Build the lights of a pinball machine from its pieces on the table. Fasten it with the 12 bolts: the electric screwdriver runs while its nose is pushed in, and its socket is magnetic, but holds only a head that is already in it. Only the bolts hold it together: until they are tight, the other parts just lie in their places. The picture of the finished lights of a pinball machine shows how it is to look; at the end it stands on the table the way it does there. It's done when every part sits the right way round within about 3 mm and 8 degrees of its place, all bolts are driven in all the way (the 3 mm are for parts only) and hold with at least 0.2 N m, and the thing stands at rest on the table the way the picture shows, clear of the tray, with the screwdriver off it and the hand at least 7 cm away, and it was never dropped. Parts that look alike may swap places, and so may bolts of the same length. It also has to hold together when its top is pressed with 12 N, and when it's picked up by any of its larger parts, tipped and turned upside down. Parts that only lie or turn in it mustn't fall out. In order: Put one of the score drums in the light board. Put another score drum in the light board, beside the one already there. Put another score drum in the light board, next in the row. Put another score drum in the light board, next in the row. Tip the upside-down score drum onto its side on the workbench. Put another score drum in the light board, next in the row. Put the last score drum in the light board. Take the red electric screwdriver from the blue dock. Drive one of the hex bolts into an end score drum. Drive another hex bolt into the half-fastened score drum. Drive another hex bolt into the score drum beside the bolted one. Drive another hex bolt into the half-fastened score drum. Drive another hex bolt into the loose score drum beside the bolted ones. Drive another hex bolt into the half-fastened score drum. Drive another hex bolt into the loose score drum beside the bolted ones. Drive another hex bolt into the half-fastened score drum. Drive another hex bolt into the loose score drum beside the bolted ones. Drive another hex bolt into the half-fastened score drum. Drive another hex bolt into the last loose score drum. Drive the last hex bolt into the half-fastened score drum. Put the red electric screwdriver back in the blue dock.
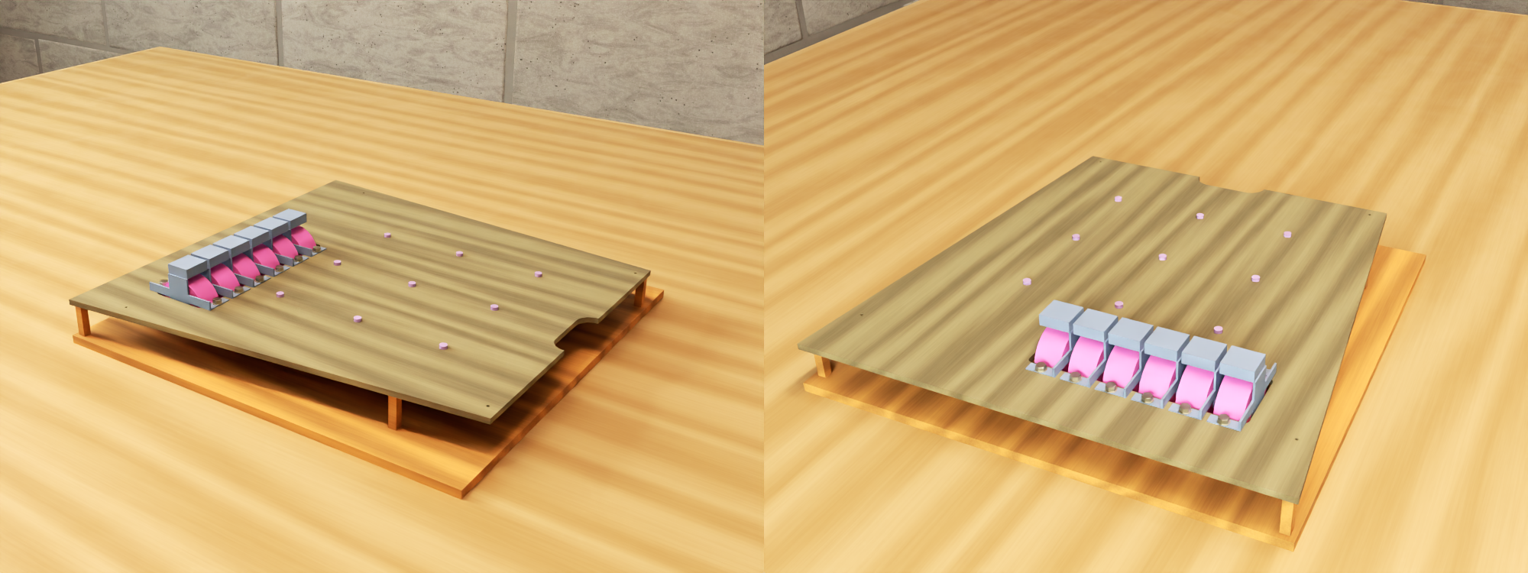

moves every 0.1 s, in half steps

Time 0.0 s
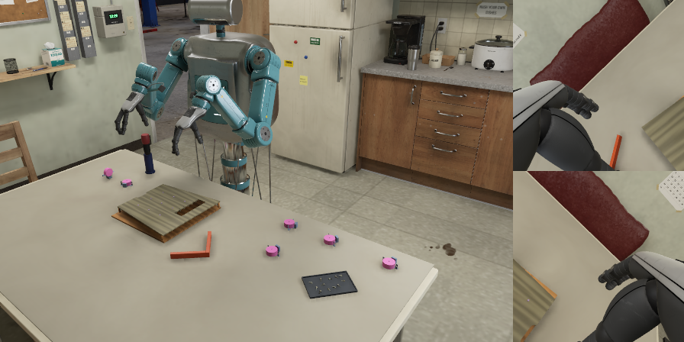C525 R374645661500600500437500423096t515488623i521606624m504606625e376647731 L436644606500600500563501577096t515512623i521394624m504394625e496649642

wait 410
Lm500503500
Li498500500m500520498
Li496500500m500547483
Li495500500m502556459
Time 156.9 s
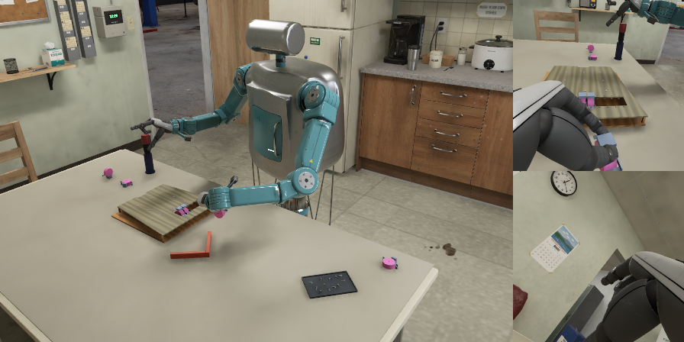C525 R375662677426548452460412474072t515488623i515605624m506544574e461666767 L458696592531571564590501456005t516469624i517442626m506455563e531665573

B503492488
B504492488
B504491488
B504490487
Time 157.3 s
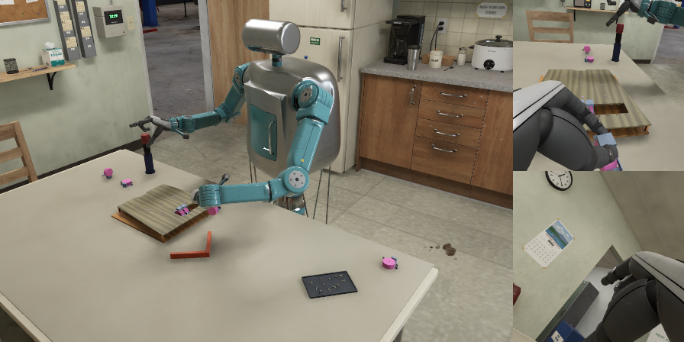C525 R372662685425548455459412476072t515488623i515605624m506544574e460666772 L452696597533571562588501453005t516469624i517442626m506455563e523665575

B504490487
B504490487
B504491487
B504491486
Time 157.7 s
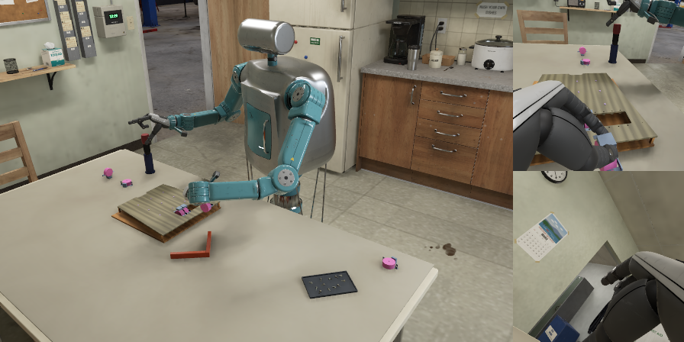C525 R368662695423548458458412477072t515488623i515605624m506544574e460666777 L445696603535571561586501449005t516469624i517442626m506455563e515665578

B504490486
B504490487
B504490487
B504491487
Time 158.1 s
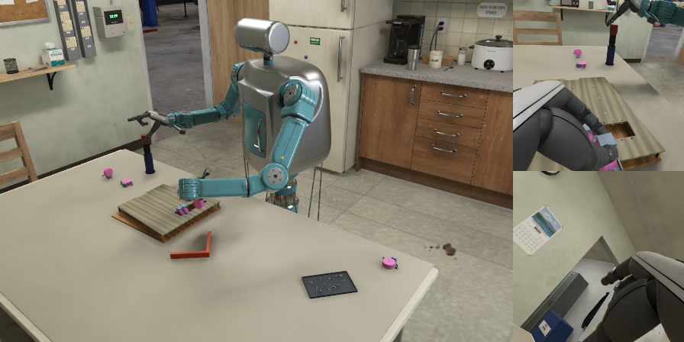C525 R365662705421548462457412479072t515488623i515605624m506544574e461666783 L438696610538571559584501446005t516469624i517442626m506455563e507665582

B503491488
B503492488
B503492489
B503492490
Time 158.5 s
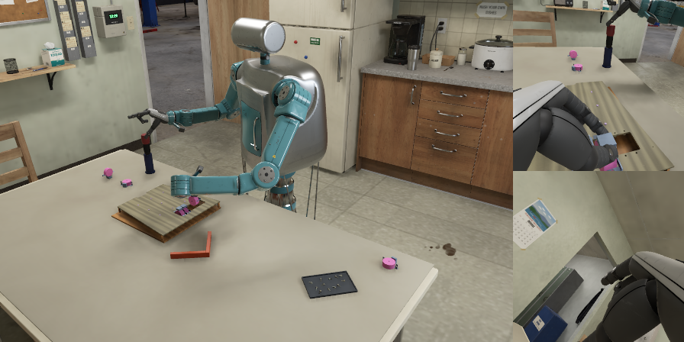C525 R363662713420548465456412481072t515488623i515605624m506544574e461666788 L432696616540571558582501443005t516469624i517442626m506455563e500665585

B503493490
B503494491
B503494492
B502495493
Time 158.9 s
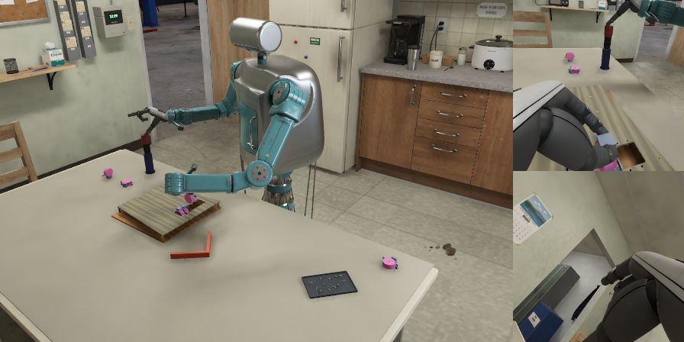C525 R361662719419548467456412482072t515488623i515605624m506544574e462666792 L428696620542571557580501440005t516469624i517442626m506455563e495665588

B502496494
B502496495
B501497496
B501498497
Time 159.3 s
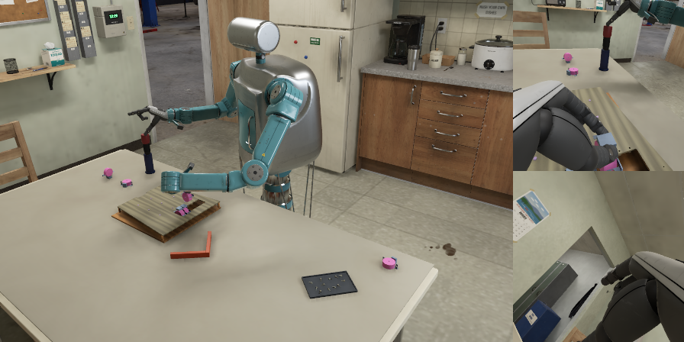C525 R360662723418548468455412483071t516488623i515605624m506544574e462666794 L425696623543571556579501439005t516469624i517442626m506455563e492665590

B500498498
hold
hold
Rt498498499
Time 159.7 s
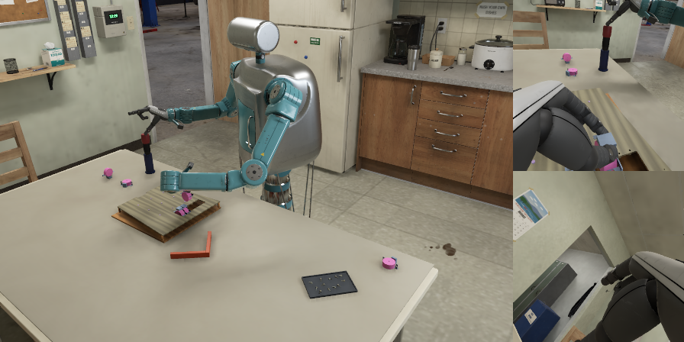C525 R360662724418548468455412483070t517489624i515605624m506544574e462666795 L425696624543571556579501439005t516469624i517442626m506455563e492665590

Rt497498499
hold
Rt497498499 Lt500488497
hold
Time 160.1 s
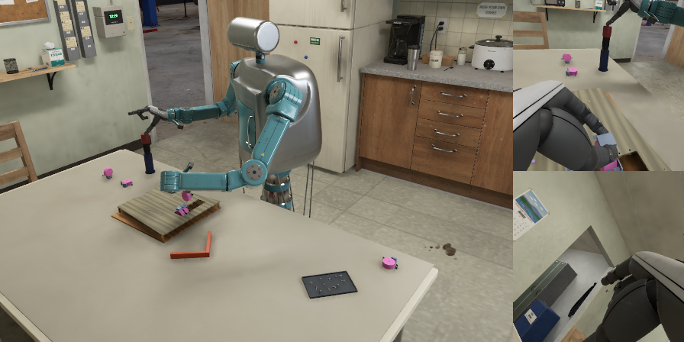C525 R360662724418548468455412483071t516489623i515605624m506544574e462666795 L425696624543571556579501439005t516469624i517442626m506455563e492665590

Rt496497499
hold
hold
Lt502488496
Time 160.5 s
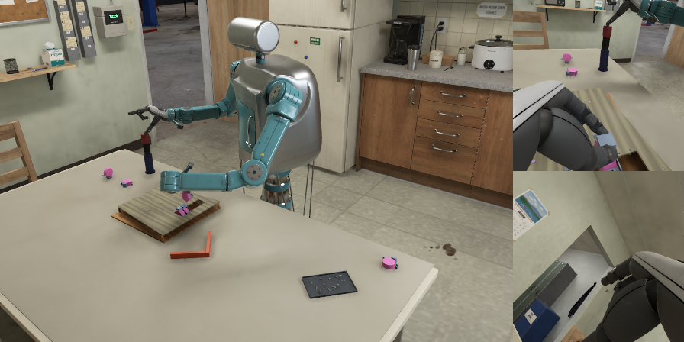C525 R360662724418548468455412483071t516488623i515605624m506544574e462666795 L425696624543571556579501439005t515469624i517442626m506455563e492665590

R500500500500500500500
Rt496497498
Rt496497498
hold
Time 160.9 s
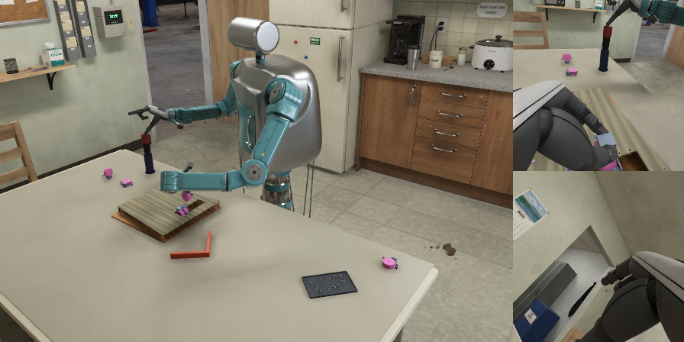C525 R360662724418548468455412484072t515488623i515605624m506544574e462666794 L425696624543571556579501439005t516469624i517442626m506455563e492665590

Rt496498499
hold
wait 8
Rt496498499
hold
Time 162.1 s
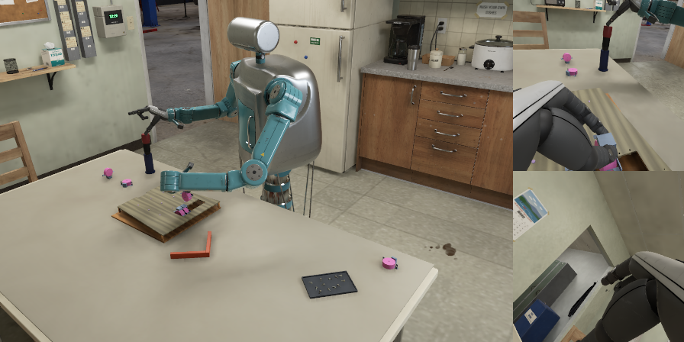C525 R360662724418548468455412484072t515488623i515605624m506544574e462666795 L425696624543571556579501439005t516469624i517442626m506455563e492665590

hold
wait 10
L500506502500498500500t502490497i501510496
L503520506498494500500t502492498i501509497
L505532507496494501500t501493498i500507497
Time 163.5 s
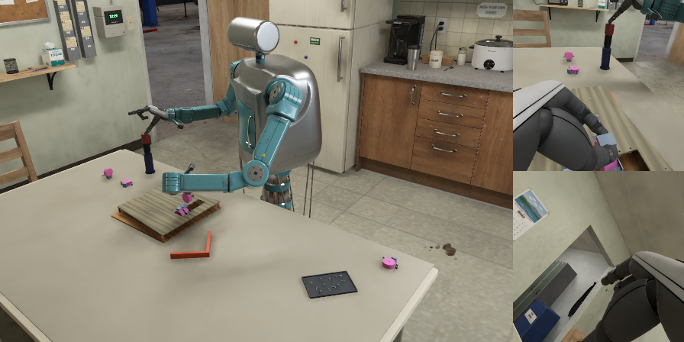C525 R360662724418548468455412484072t515488623i515605624m506544574e462666795 L425699625541571557581500441006t517469624i516442625m506455563e493666591

L503536504496496501500t500494499i500506498
L500534500
L500518500t500494499m500500501
L500506500i501505499
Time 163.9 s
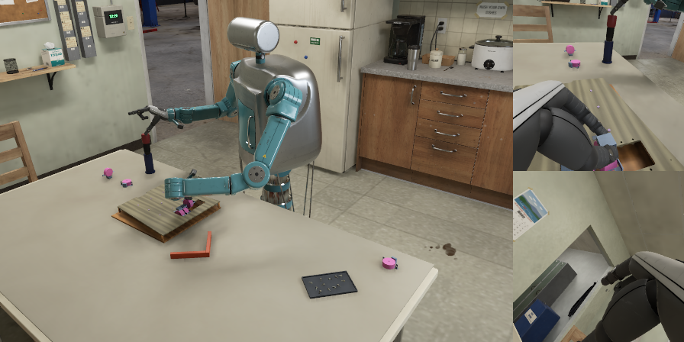C525 R360662724418548468455412484072t515488623i515605624m506544574e462666795 L426704625541572556581500442006t516469624i516441625m507455563e494667592

Rt496499498 L500500500t501495499m500500502
hold
Lt500495499
Rt494499499 Lm500500501
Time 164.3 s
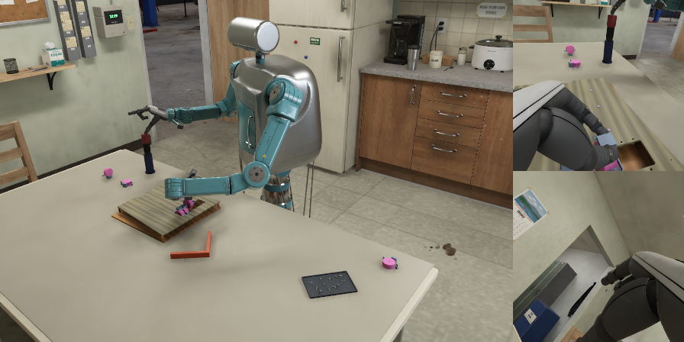C525 R360662724418548468455412484071t513488622i515605624m506544574e462666794 L426705625541572556581500442006t516469624i516441626m507455565e494667592

Rt496498499
Rt497496498
Rt500495497
Rt501496497
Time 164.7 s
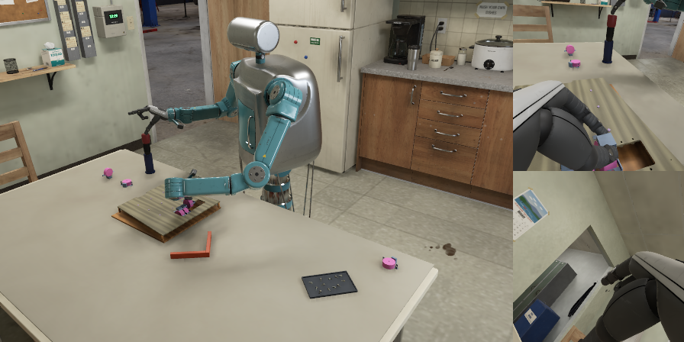C525 R360661724418548468455412484072t512487621i515605624m506544574e462666795 L426705625541572556581500442006t516469624i516441626m507455565e494667592

Rt500497498
Lm500501501
Rt499498499
hold
Rt500498499
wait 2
Rt500498499
hold
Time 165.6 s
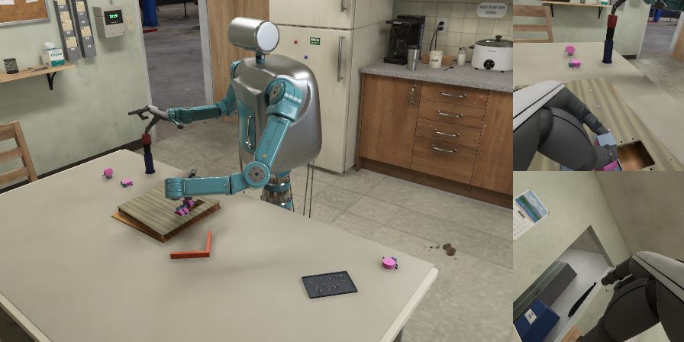C525 R360662724418548468455412483073t513486620i515605624m506544574e462666795 L426704625541572556581500442006t516469624i516441626m507456566e494667592

Rt501498499
hold
hold
hold
Rt501498499
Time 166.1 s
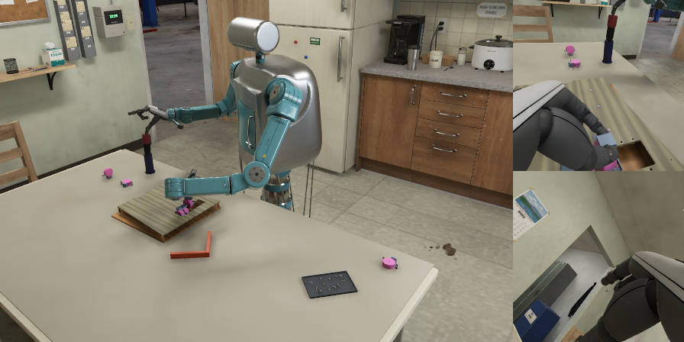C525 R360662724418548468455412483073t514486620i515605624m506544574e462666795 L426704625541572556581500442006t516469624i516441626m507456566e494667592

hold
hold
hold
L500502500500502500500
Rt501499500 L500508500502504502500
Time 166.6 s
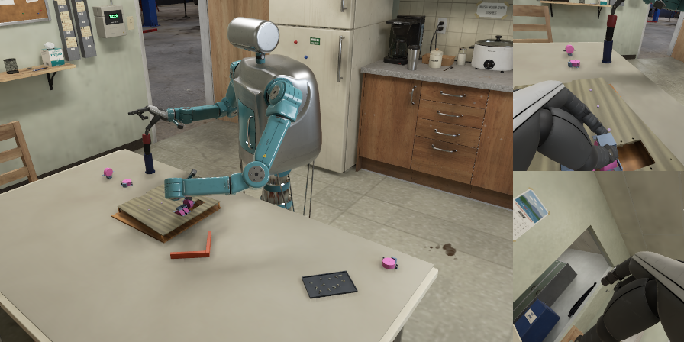C525 R360662724418548468455412483074t514486620i515605624m506544574e462666795 L426705625541572556581500441006t516469624i516441626m507456566e494667592

L498510500503504504500
L498512500503504504500
L498512500503506504500
L500512500
